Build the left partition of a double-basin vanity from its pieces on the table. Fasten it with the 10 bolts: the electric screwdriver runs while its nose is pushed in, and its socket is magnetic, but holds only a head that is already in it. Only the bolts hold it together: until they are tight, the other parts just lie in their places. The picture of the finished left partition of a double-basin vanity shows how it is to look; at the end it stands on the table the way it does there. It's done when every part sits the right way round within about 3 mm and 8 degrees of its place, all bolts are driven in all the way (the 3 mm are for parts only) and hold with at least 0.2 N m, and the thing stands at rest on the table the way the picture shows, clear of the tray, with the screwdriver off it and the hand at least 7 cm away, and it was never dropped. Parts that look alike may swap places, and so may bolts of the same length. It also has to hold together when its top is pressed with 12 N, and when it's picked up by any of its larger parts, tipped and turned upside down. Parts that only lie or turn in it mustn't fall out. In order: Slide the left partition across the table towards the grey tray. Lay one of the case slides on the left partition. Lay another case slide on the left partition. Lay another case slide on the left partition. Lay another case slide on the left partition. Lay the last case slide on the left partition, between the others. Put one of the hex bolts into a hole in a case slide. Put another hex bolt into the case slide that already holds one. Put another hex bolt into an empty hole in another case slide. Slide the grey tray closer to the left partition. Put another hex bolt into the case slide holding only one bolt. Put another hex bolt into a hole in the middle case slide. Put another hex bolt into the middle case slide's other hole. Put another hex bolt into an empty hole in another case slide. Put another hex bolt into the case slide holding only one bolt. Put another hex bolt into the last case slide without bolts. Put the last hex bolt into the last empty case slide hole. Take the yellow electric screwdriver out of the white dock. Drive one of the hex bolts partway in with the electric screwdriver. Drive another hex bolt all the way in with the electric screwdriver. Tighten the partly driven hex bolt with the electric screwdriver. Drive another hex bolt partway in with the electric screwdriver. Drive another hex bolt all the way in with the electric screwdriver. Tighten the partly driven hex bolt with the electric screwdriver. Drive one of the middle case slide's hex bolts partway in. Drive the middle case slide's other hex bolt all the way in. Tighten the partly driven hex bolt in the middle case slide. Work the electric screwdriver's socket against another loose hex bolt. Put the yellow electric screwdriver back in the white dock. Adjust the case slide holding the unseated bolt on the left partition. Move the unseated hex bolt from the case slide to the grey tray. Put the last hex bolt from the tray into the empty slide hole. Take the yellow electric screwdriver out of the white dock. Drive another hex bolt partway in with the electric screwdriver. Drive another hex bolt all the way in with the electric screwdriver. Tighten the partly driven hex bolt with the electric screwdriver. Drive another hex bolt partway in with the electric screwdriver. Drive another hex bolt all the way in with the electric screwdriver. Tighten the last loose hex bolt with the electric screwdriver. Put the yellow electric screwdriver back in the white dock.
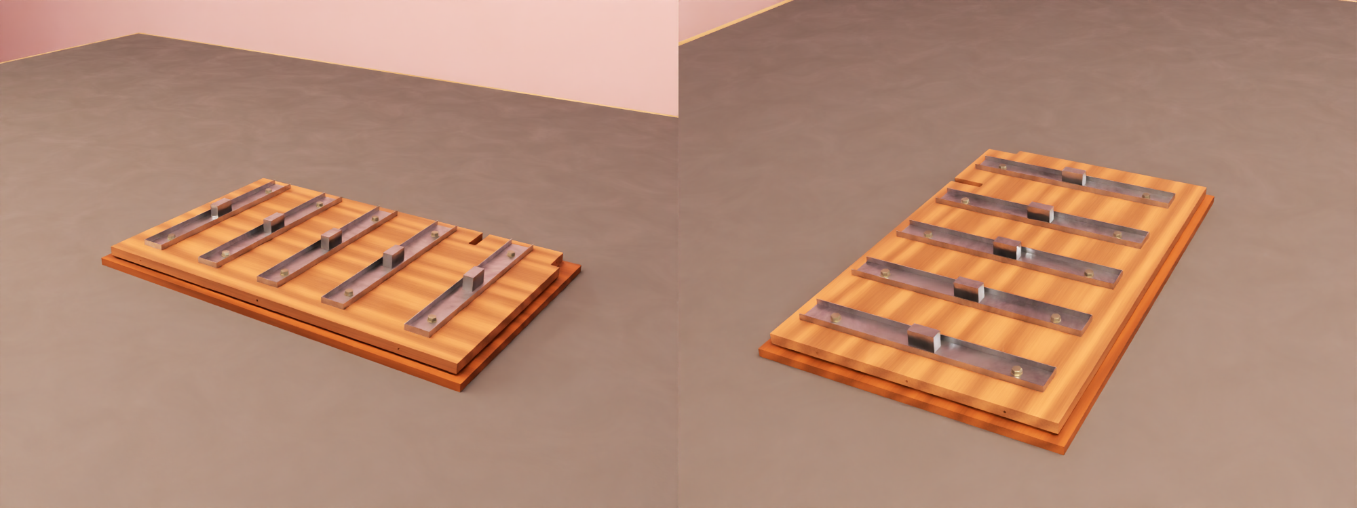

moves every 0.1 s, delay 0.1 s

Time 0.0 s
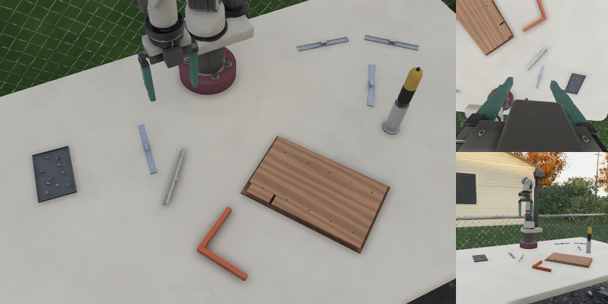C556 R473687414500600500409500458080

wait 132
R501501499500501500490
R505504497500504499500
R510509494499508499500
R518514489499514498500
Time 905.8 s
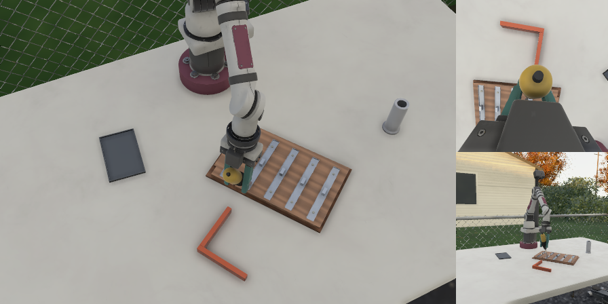C556 R505740388493599486413501549033

hold
hold
hold
hold
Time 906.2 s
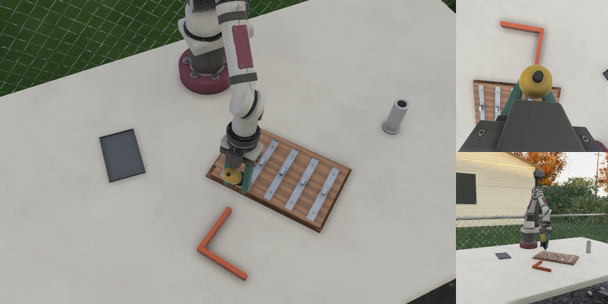C556 R505740388493599486413501549033

hold
hold
hold
hold
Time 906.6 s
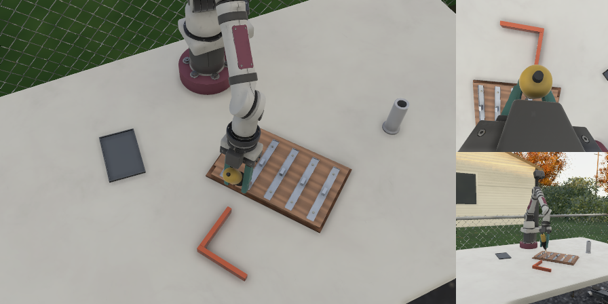C556 R505740388493599486413501549033

hold
hold
hold
R500499500
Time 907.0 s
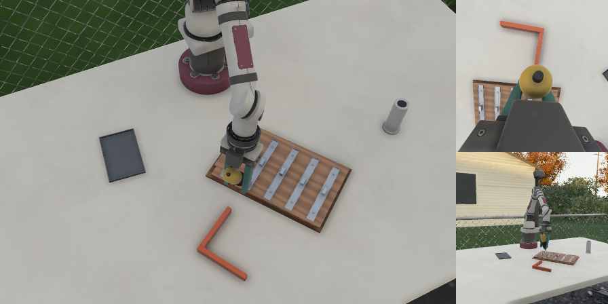C556 R505740388493599486413501548033

R500499500
hold
hold
hold
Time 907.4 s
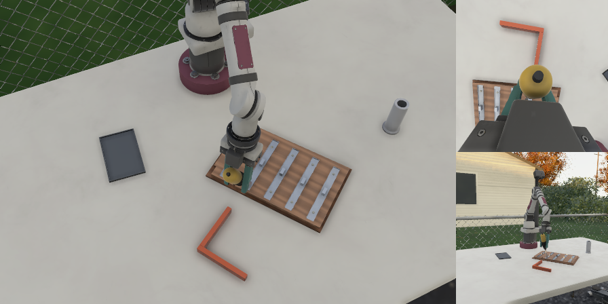C556 R505740389493599486412500548033

hold
hold
hold
hold
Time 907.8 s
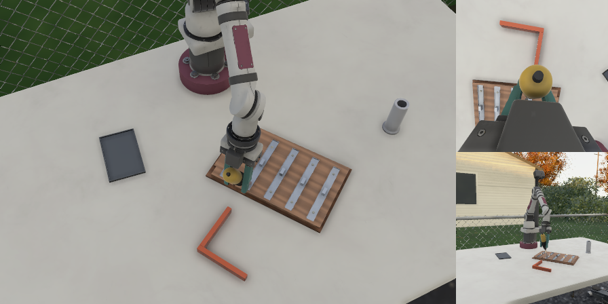C556 R505740388493599486412500548033

hold
hold
hold
hold
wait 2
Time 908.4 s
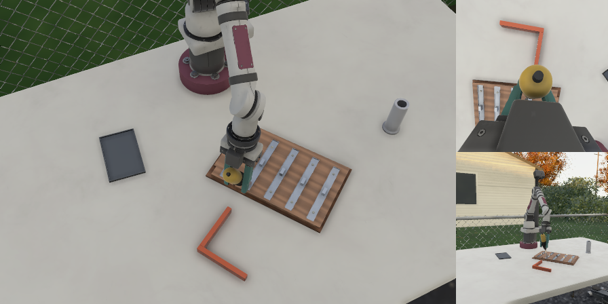C556 R505740388493599486412500548033

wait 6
R501498502498501501500
R502497505496501501500
R503496507495500502500
R504495507494500503500
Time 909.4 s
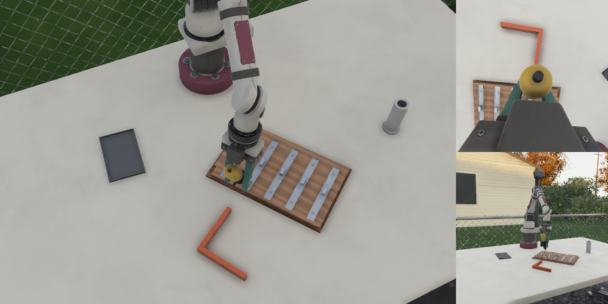C556 R506739390491598482413501549033

R505495508493500504500
R505496508493500504500
R505496508493500504500
R505496508493501504500
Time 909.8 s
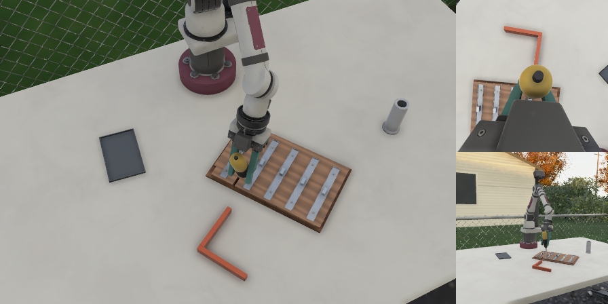C556 R508737393484594469412501548033

R505497508493501504500
R505498508493500504500
R505498509493500504500
R505498509493500504500
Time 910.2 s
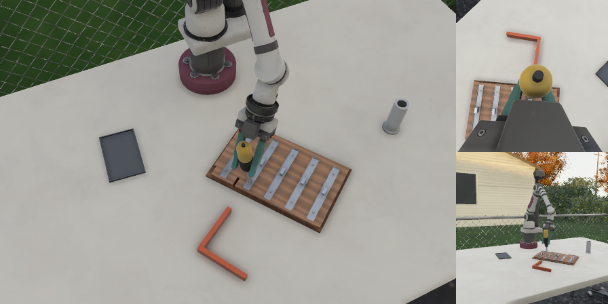C556 R510735397477588458413500548033

R505499509494500504500
R504499508494500503500
R504500507494501503500
R504500507495501503500
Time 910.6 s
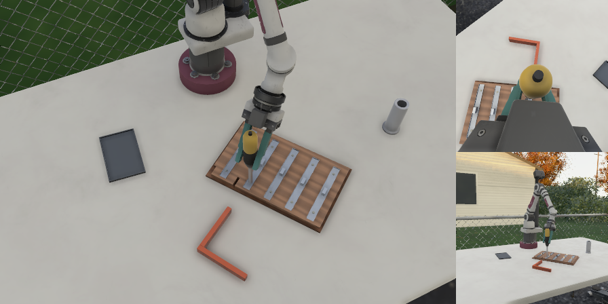C556 R512734400472581449413500548033

R503500505497500501500
R501501503499500500500
hold
hold
